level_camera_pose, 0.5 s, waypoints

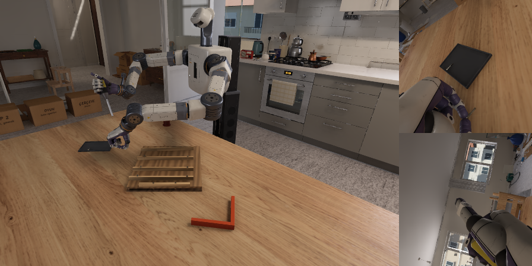R -540 285 1237, -1 -52 -85, -100 6 -2, 0, tips 67 94 80, 21 42 82, 5 40 80, -11 39 78, -29 45 76. L -354 535 936, 0 100 0, 95 0 -31, 0, tips 17 -39 106, 19 -55 108, 7 -45 63, -11 -43 56, -22 -42 51. Base. Camera 564, 1 43 90, 100 -1 0
R365571559499448415400506498000t500500500i500500500m500500500r500500500l500500500 L412634484500600500595500469000t500500500i500500500m500500500r500500500l500500500 B500500500

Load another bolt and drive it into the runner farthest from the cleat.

Rt498501501i500499496m500500494r500501495l500500498 L411635493500600500563500423000t500496497i501506497m500501502l501501501
